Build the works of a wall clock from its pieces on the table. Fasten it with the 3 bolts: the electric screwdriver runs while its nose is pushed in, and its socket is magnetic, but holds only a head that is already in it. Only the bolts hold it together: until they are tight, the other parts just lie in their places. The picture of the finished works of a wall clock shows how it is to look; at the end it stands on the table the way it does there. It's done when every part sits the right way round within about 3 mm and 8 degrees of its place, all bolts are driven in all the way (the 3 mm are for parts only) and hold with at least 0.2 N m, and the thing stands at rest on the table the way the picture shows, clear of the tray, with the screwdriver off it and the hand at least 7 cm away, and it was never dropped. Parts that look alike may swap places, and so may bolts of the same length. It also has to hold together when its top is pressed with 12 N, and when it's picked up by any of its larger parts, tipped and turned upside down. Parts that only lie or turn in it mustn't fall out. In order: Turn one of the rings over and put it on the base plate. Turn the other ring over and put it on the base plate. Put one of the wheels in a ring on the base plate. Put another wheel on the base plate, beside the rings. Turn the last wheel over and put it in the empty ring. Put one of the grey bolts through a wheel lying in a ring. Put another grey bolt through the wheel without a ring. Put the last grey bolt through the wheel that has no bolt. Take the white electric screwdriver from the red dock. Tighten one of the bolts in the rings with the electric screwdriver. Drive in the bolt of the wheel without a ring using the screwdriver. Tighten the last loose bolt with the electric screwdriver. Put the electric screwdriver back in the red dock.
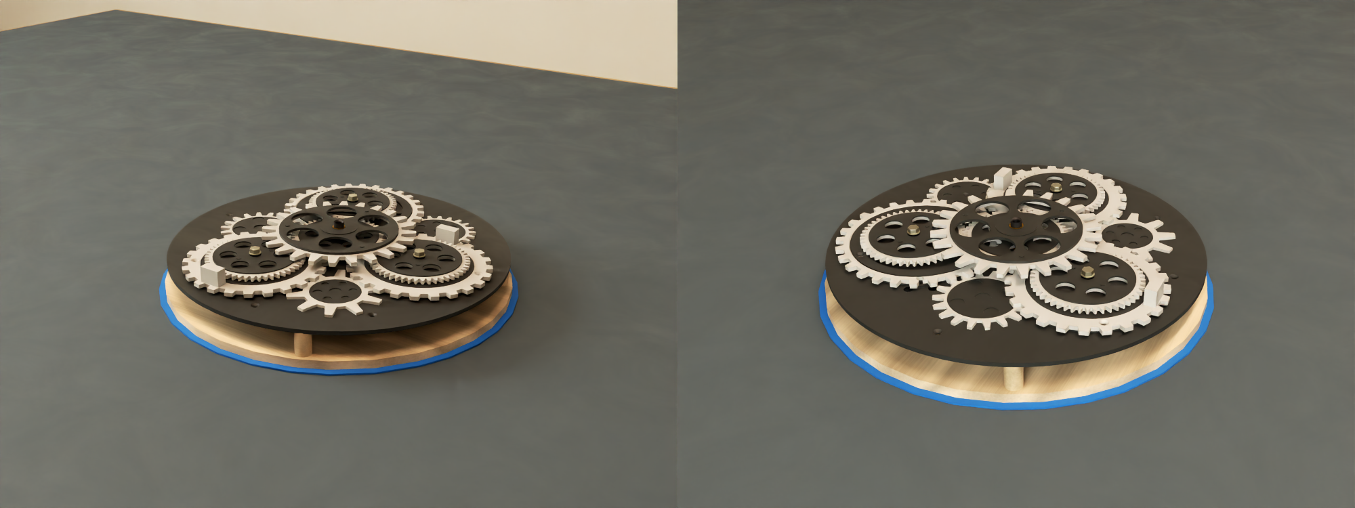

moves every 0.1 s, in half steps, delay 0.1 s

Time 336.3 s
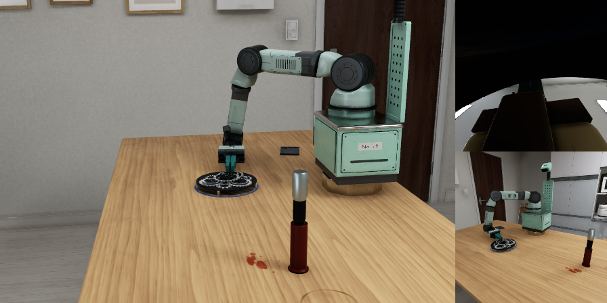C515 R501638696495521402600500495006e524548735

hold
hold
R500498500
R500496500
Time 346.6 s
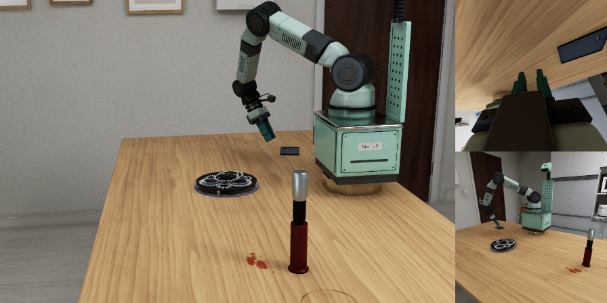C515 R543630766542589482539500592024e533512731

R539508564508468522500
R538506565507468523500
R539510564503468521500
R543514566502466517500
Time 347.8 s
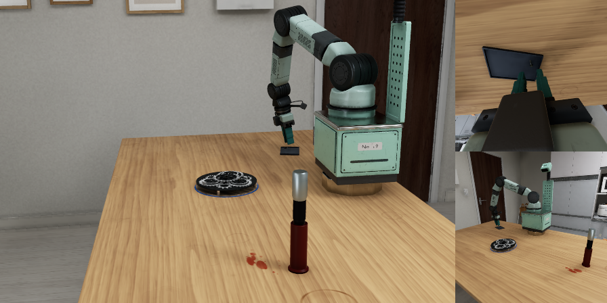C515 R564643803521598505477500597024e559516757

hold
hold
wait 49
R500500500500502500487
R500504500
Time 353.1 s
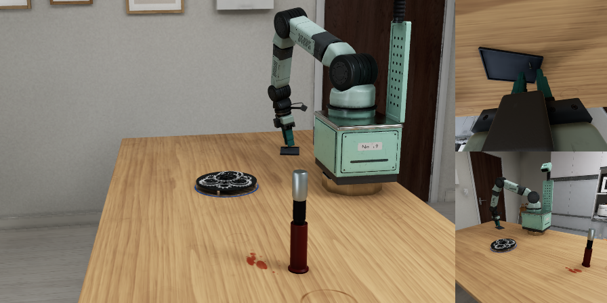C515 R564645803520598505476500597024e559518758

R499506498500504500500
R499508498500506500500
R499510498500506500500
R500510497
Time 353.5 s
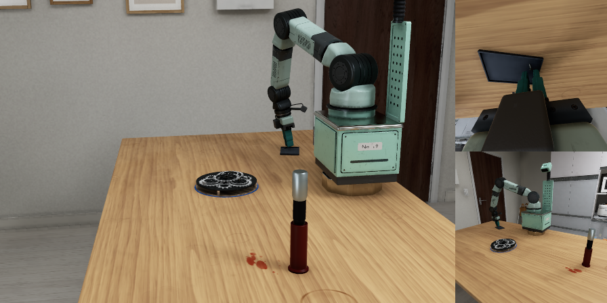C515 R564646803520598504479500598011e558519758

R500508500
R500506500
hold
hold
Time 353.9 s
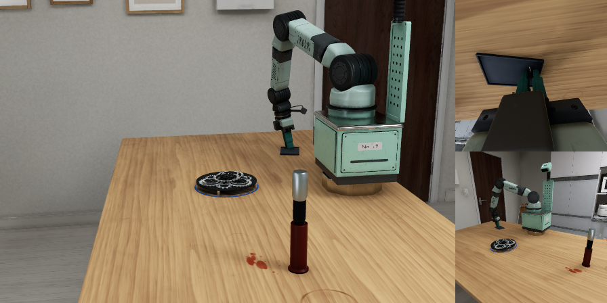C515 R564647803520598504481500598011e558520759

R500502500
hold
R500502500
R500502500
R500504500
hold
R500500500
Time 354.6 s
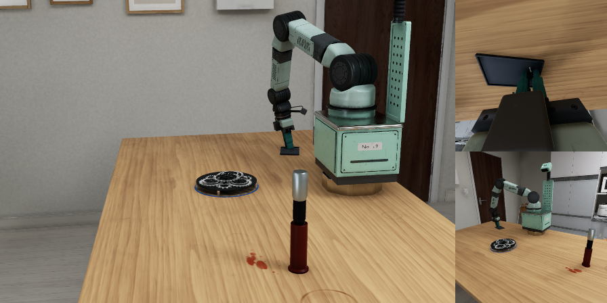C515 R564648803520598504481500598011e558520759

hold
R500500500
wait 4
R500500500500500500489
hold
hold
hold
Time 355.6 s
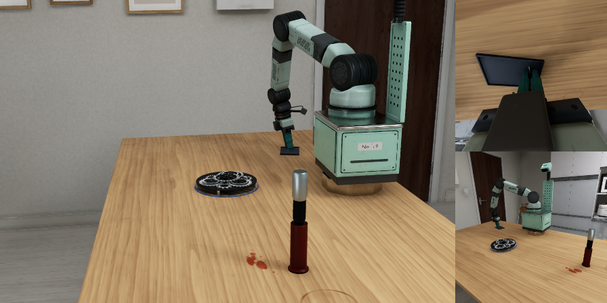C515 R564648803520598504481500598006e558520759

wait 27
R500496500
R500488500
R496472493500498500500
R489458481500494500500
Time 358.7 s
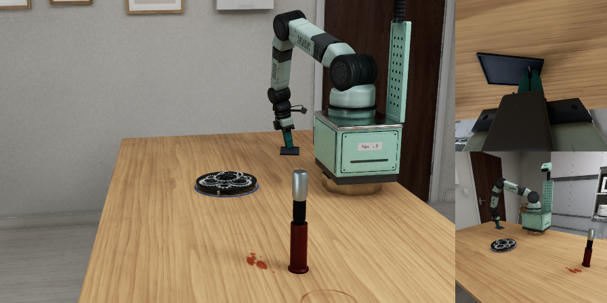C515 R564647803520598504481500598006e558519759

R477454464500490500500
R466458445500484500500
R457464432500478497500
R449470425502476496500
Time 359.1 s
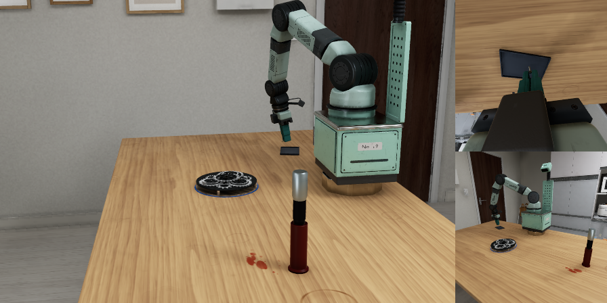C515 R560638795520598506473500596006e556509751

R449476425503478492500
R449480425505478485500
R450484427507478481500
R452488426510478478500
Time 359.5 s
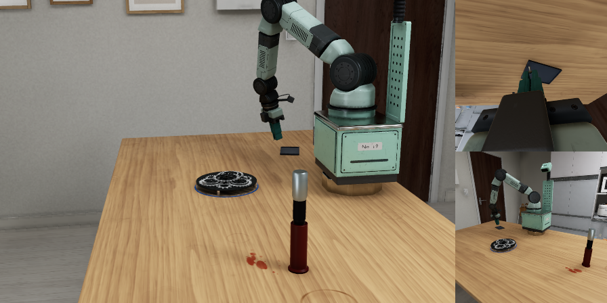C515 R549632778525596512456500590006e544503735

R455492430513478478500
R453492430516478478500
R453494430516478478500
R453496430514478480500
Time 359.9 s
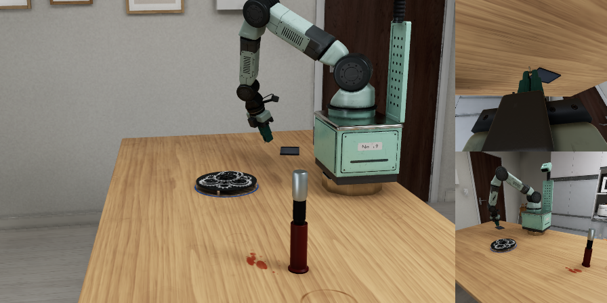C515 R538629762536589527442500581006e527505710

R455496430516478481500
R453496427518478481500
R451496428518478481500e482540375
R453498430518478481500
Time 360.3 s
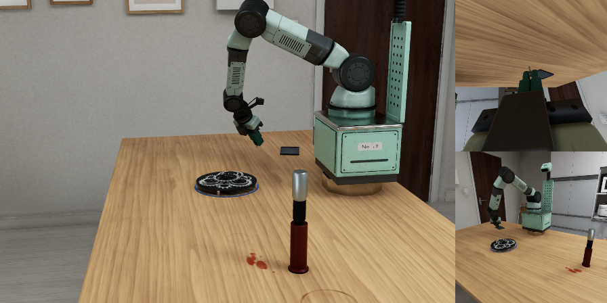C515 R528628747543579544429499570006e520512683

R451500428518478484500
R454498429519478486500
R456498427521476485500
R452500426522476486500
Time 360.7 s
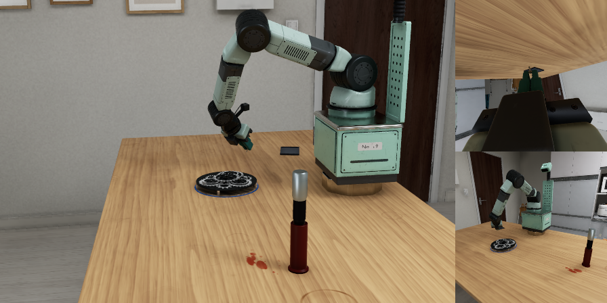C515 R517628731543566562418500557006e520521659

R451500428522478489500
R454500429522478489500
R453500427522478489500
R454502429523478490500
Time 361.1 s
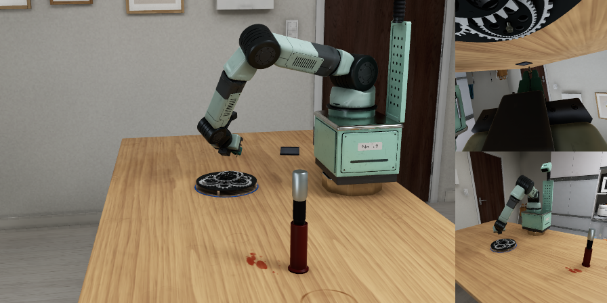C515 R507627715536550579409500541006e524531641

R454504426525478492500
R454504426523478493500
R454506426523478493500
R457510429524478495500
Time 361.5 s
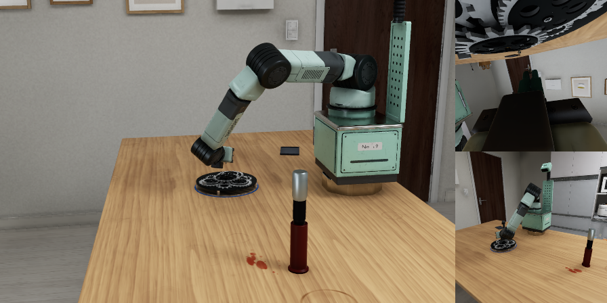C515 R497628698524533591403500526006e529544629

R459512435523478496500
R462514440521480497500
R469514458516486497500
R478518471510490499500
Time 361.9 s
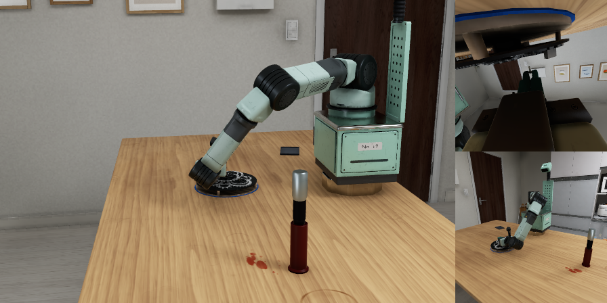C515 R488630683510516598401500510006e534559622

R488516486506494500500
R495512494
R497508500
hold
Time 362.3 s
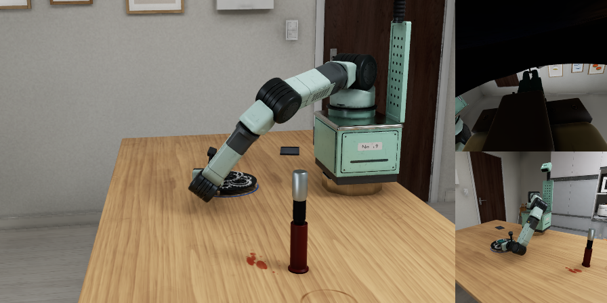C515 R485634679505510599400500505006e535566622

hold
hold
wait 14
R502502499
R502504499
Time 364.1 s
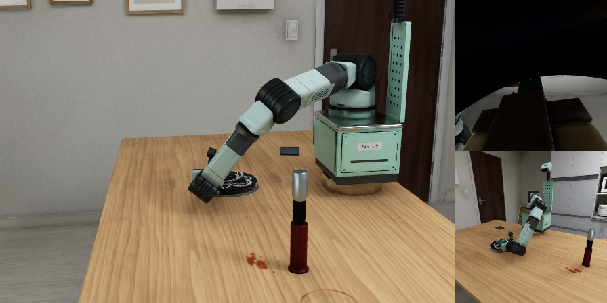C515 R485634679505510599400500505006e535566622

R502506499
R501506502
R501506502
hold
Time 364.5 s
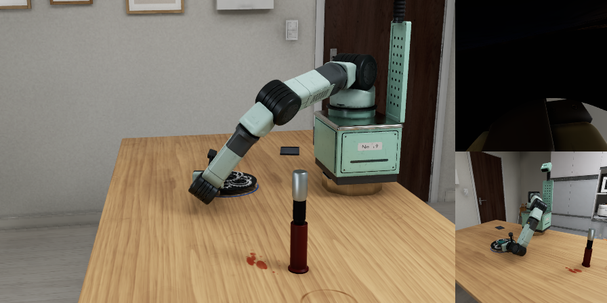C515 R485635679505510599400500505006e535567623

R500504500
R500506500
R500506500
R499504498
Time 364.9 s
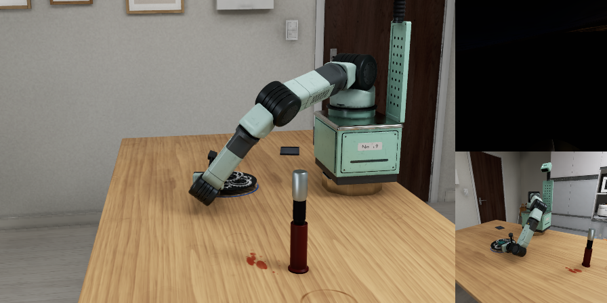C515 R485636679505510599400500505006e535568623

R499504498
hold
R500502500
hold
hold
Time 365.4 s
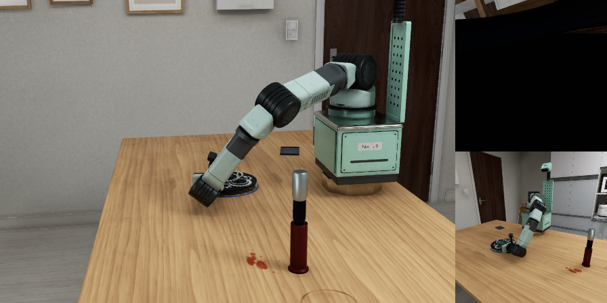C515 R485637679505510599400500505006e535569623

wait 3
R500500500500500500514
R500500500500500500507
hold
hold
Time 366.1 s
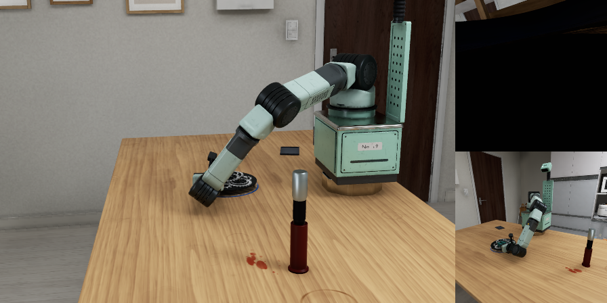C515 R485637679505510599400500505013e535569623

hold
R500498500
R499494498
R499490498
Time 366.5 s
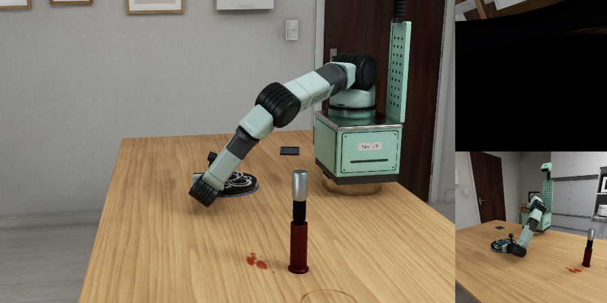C515 R485637679505510599400500505013e535569623

R500488497500500500511
R499488496e506494492
R499490496
hold
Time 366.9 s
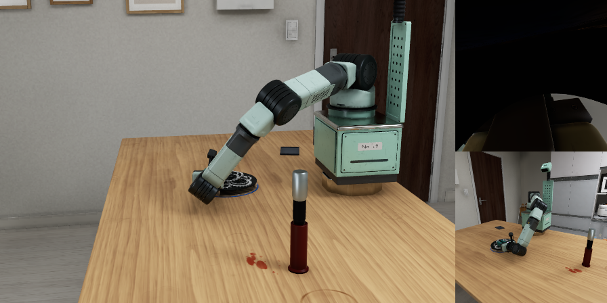C515 R485635678505511599400500505024e535567622

hold
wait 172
R500498500500500500534
R500492500
R502482499
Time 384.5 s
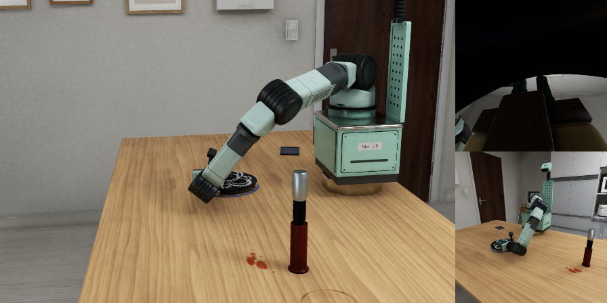C515 R485634678505510599400500505024e536567622

R505464490497500500500
R507444478492500499500
R514434459486500502500
R521430442480502501500
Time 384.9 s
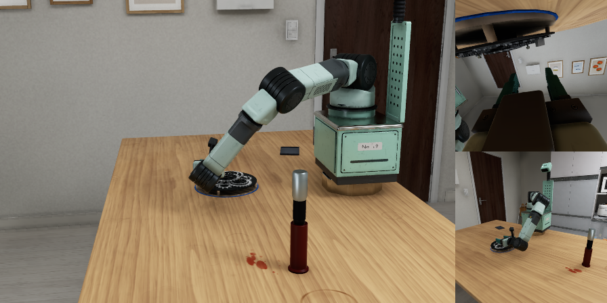C515 R486624675505515599400500505058e537558619

R526436430477502501500
R528444425474502501500
R531450420474502501500
R531456420474502501500
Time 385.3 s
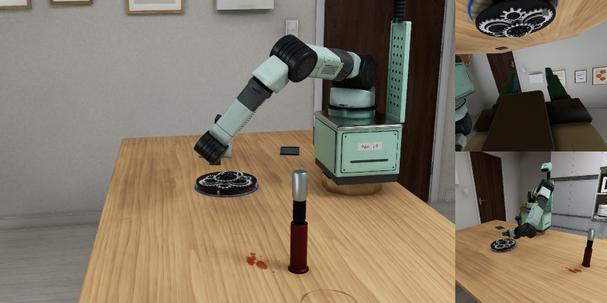C515 R492611660506533594400500506058e544536615

R530460416473502502500
R530464419473502502500e535440501
R529466417470502502500
R527468416470502502500
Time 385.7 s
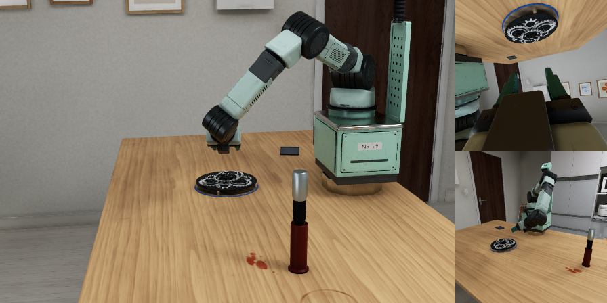C515 R499603641506551586400500507058e552521615

R527472416470502502500
R532476414470502502500
R532480414473502502500
R532478412471502504500
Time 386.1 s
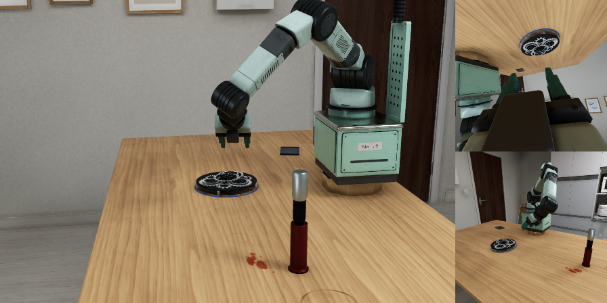C515 R506597623506569572400500508058e558510617

R532478412470502502500
R530478413470502502500e522476504
R529482414470502502500
R530484413470502502500
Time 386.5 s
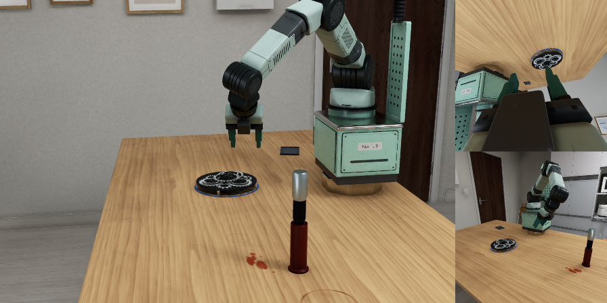C515 R513592603505584555400499509058e563504618

R530484413470502502500
R530484416470502505500
R532486414469502503500
R532486414470502502500
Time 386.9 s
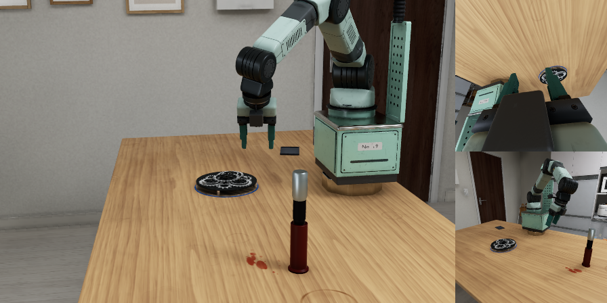C515 R520588584503594534401499511058e566500620

R532486414471502504500
R530486413470502505500e521492497
R531488410471500504500
R530492413476500502500
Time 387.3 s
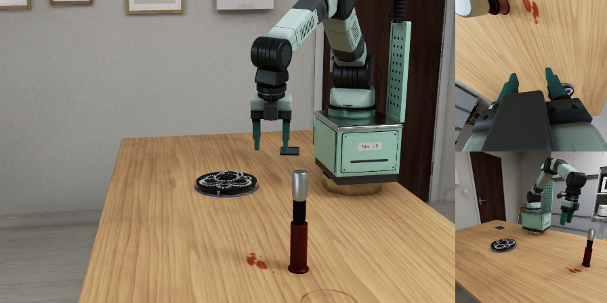C515 R527585565501599513401499512058e570498619

R534494407480502501500
R535494406489502502500
R535498412
R530500424497502500500
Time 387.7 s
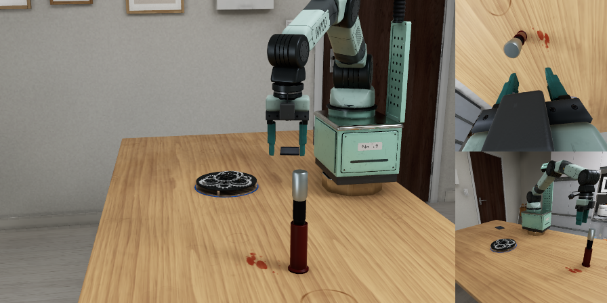C515 R534584545500600501401500513058e573503614

R523508444
R514514464
R507514481
R503512492
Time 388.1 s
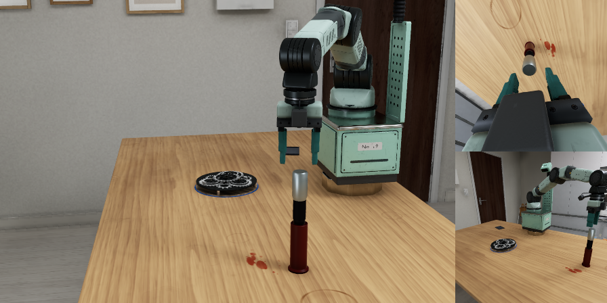C515 R538586534500600500401500514058e573515607

R502508499
hold
hold
hold
hold
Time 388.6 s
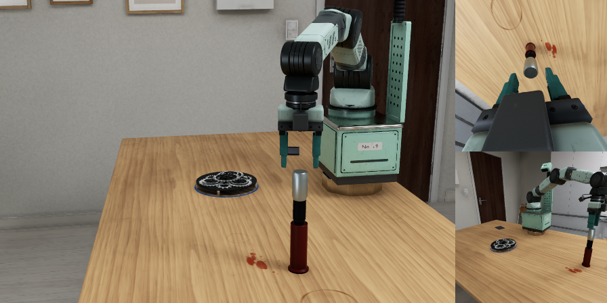C515 R539587533500600500401500514058e573516607

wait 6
R502502499
R502506499
R502514499
R502524499
R502536499
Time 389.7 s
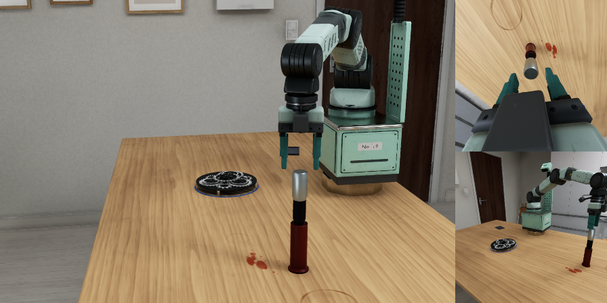C515 R539589533500600500401500514058e573516606

R501548502
R501552502
R500546500
R498542501
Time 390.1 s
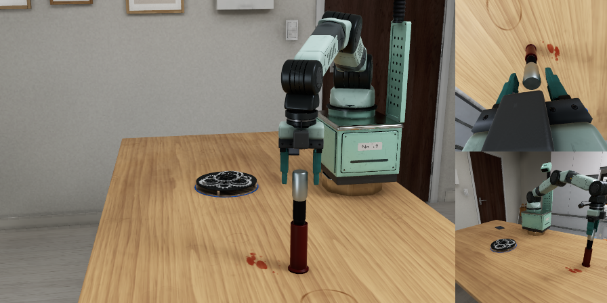C515 R539598533500600500401500514058e573519605

R497530500
R497518500
R499510498
R500508500
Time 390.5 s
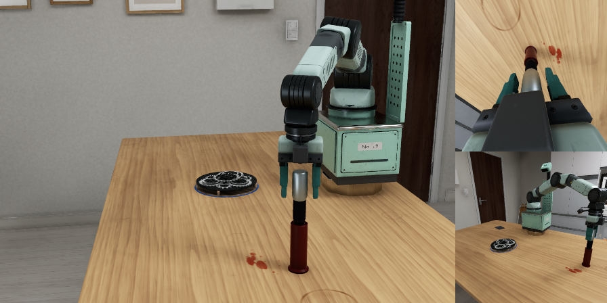C515 R539605533500600500401500514058e572522604

hold
hold
R500498500500500500460
R500498500500500500460
R500500500500500500460
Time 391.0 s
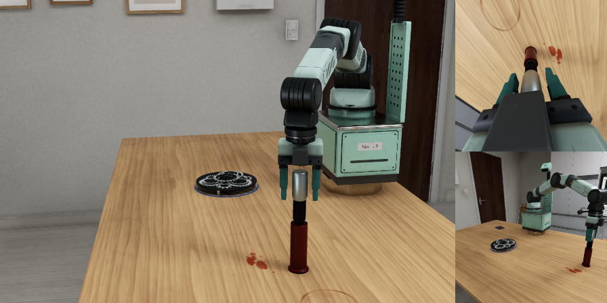C515 R539606533500600500401500514058e572523604

R500500500500500500460
R500500500500500500460
R500500500
hold
